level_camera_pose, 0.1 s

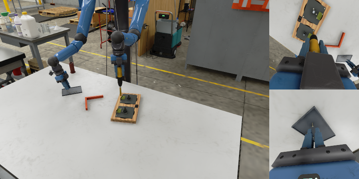R -514 753 1162, 26 97 -1, 15 -3 99, 11. L -91 538 989, 3 99 -14, -99 0 -16, 31. Base. Camera 791, 0 55 83, 100 -1 0
R371688541526597499515497599011 L477634497503599486401500484031 B500500500

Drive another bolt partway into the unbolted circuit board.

R371688541522597500547489587011 L477634497503599486401500484000
